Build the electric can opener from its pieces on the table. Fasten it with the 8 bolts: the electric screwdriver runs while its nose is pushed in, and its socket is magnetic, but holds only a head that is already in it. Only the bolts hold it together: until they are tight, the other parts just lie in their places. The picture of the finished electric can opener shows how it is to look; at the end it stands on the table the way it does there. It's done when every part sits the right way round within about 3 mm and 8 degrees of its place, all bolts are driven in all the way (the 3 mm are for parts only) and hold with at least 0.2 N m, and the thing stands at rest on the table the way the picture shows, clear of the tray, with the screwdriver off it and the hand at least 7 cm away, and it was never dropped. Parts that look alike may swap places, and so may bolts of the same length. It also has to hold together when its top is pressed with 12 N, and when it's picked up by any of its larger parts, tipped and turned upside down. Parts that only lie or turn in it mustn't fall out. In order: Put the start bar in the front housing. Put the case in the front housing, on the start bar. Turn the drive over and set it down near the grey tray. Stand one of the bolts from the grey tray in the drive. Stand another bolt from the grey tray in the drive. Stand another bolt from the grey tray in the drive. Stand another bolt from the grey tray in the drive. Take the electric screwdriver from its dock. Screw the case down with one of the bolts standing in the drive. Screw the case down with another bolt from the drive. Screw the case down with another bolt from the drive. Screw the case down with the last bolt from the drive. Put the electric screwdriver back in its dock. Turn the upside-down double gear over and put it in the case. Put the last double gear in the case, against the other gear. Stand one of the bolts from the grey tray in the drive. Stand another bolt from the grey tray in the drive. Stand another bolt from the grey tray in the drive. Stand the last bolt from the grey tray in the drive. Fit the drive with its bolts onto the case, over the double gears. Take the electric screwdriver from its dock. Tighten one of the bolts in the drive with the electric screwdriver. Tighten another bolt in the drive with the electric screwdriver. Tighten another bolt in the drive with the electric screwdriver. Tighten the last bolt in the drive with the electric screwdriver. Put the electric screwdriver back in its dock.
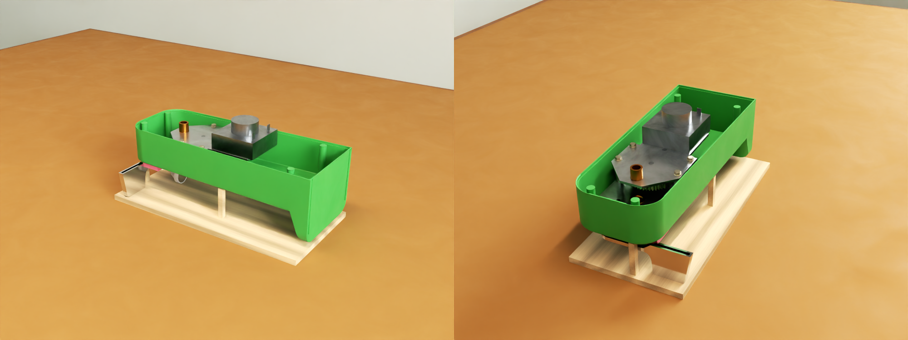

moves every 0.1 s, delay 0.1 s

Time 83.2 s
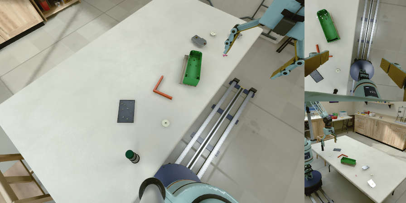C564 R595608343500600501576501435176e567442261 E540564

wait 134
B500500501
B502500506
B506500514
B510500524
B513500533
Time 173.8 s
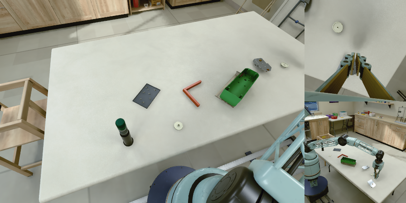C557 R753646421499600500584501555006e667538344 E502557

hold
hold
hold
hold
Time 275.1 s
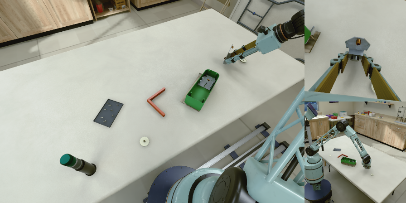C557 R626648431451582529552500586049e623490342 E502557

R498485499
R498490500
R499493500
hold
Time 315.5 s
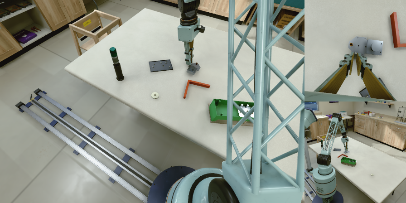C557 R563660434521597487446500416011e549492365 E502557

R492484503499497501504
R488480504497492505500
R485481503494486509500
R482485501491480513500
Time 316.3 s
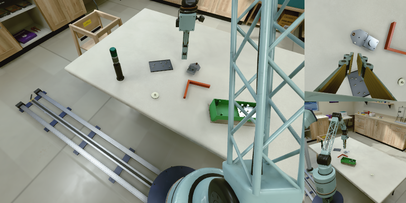C557 R551648435505597477488478403012e550492365 E502557

R482496497488474518500
R482497497488475518500
R482499498488475517500
R482498497489475517500
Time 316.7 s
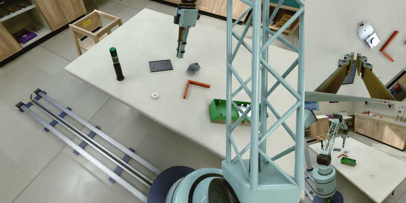C557 R544647434495593462530465411012e550501372 E502557

R482499498489475517500
R482499497488475517500
R482501496488475517500
R482502495488474517500
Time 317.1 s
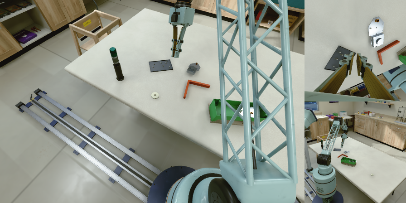C557 R536646433492584447566465434012e547513380 E502557

R482502496488474516500
R482504497488475516500
R482505496488475516500
R482506496488474516500
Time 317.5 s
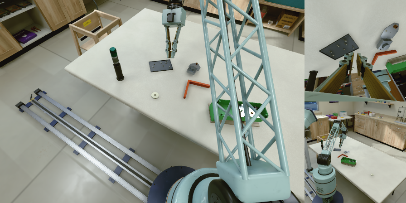C557 R529646432496574433592476468012e540527388 E502557

R481508496488475515500
R482510496489477514500
R486513496491481511500
R490517497494487508500
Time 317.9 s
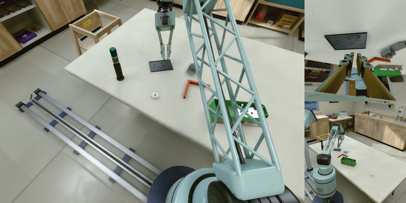C557 R522649431507565424600494504012e530542393 E502557

R495519498496493504500
R498516499
R499512499
hold
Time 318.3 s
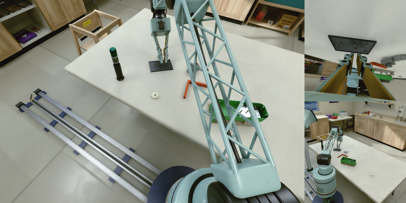C557 R519656430511561422599499513012e527549395 E502557

hold
hold
hold
hold
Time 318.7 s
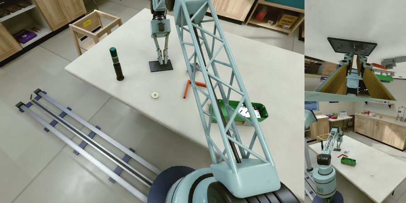C557 R519657430511561422599499513012e528549395 E502557

hold
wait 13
R499503500
R499507500
R500508500
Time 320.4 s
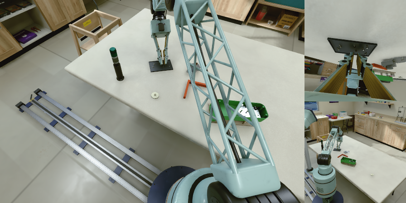C557 R519658430511562422599499513012e527549395 E502557

R501506500
hold
hold
R500500500500500500495
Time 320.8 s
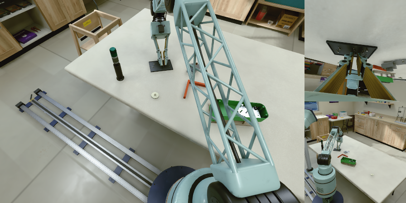C557 R519660430511561422599499513012e528550395 E502557

hold
hold
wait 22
R500496500
R500490500
